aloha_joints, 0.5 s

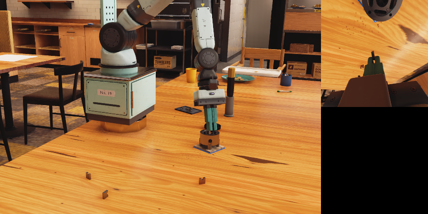R joints -1 44 -19 121 -39 1 -98, 433 -196 115, 21 -28 -94, 81 59 0, 4. Camera 705 -1314 498, -36 89 -27, 92 38 1
[-0.020, 0.772, -0.336, 2.119, -0.685, 0.016, -1.707, 0.05]

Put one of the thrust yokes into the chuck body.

[-0.715, 1.024, -0.884, 2.306, -0.410, -0.219, -1.458, 0.00]
